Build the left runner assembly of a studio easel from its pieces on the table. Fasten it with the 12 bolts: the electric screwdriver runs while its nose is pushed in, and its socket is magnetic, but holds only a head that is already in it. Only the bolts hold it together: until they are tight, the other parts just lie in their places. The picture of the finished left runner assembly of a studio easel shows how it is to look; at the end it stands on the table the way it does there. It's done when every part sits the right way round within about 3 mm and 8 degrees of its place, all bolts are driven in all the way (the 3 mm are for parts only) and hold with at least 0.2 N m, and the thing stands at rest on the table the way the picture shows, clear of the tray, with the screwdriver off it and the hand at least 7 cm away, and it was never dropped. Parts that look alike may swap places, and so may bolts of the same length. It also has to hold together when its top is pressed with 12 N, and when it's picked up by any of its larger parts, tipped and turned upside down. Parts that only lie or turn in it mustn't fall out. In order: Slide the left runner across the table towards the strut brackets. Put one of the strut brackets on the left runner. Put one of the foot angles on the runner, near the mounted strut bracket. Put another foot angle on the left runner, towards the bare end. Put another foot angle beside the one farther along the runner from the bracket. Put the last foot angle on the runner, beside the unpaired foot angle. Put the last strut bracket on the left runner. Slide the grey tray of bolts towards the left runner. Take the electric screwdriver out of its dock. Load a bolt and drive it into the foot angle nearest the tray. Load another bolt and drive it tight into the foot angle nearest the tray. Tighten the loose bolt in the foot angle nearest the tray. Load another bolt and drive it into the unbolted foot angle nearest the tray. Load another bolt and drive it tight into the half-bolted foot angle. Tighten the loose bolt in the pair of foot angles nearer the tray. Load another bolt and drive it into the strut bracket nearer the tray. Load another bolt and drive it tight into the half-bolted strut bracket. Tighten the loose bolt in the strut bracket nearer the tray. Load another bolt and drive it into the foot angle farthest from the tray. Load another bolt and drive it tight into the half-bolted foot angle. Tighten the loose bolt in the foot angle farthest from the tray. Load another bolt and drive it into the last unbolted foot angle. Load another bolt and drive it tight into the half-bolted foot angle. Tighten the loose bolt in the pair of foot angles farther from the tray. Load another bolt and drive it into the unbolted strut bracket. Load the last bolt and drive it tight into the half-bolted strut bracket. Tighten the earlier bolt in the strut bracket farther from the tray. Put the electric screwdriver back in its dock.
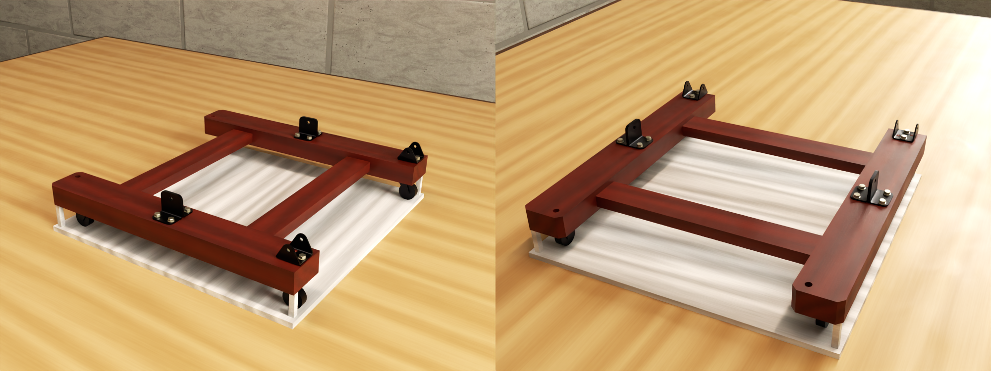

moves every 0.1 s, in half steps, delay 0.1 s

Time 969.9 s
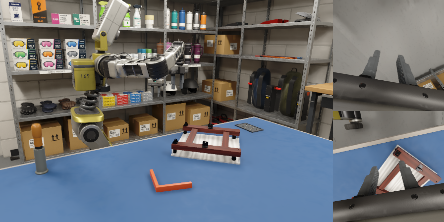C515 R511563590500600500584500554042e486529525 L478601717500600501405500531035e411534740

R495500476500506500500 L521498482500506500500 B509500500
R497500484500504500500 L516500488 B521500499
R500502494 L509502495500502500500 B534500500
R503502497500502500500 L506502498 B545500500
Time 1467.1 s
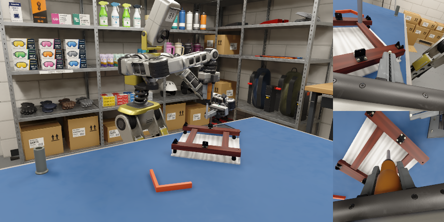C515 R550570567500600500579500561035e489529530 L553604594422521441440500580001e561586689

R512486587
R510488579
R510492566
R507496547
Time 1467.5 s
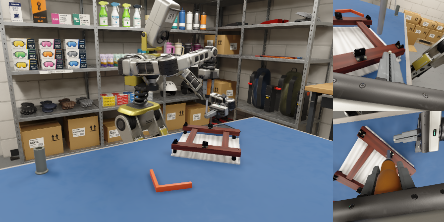C515 R553568586500600500579500561035e499528540 L553604594422521441440500580001e561587689

R502498527
R501498510
R500498503
hold
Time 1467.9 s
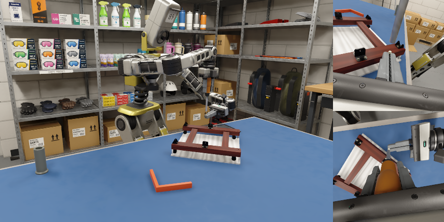C515 R554567593500600500579500561035e502527544 L553604594422521441440500580001e561587689

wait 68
R500504500
R498510501
R498514501
R498516501
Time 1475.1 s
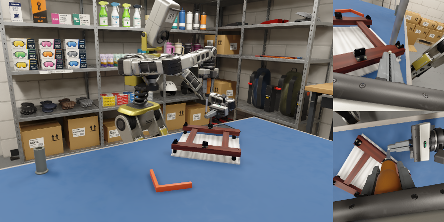C515 R554569593500600501579500561035e502528544 L553604594422521441440500580001e561587689

R500516500
R500512500
R500508500
R500506500
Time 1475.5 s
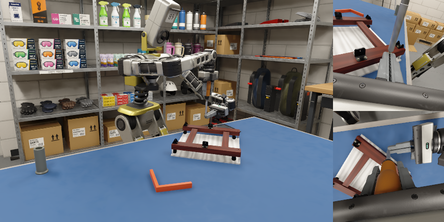C515 R553572594500600501579500561035e502530544 L553604594422521441440500580001e561587689

R500504500
R501504502
R501506502
R500506500
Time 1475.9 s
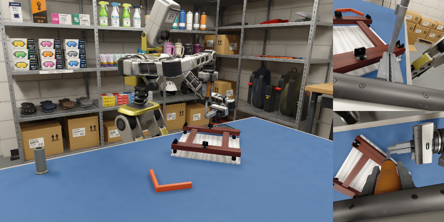C515 R554573594500600501579500561035e502530544 L553604594422522441440500580001e561587689

R500506500
R500508500
R500510500
R500510500
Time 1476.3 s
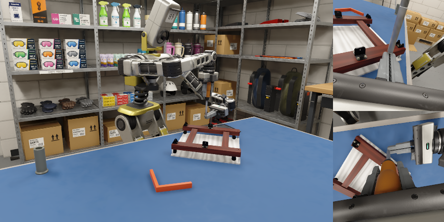C515 R554574594500600501579500561035e502530544 L553604594422522441440500580001e561587689

R500510500
hold
R500504500
R499500498
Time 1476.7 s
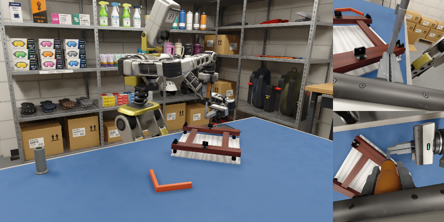C515 R554574594500600501579500561035e502531544 L553605594422522441440500580001e561586689

R498498501
R498496501
hold
R500500500
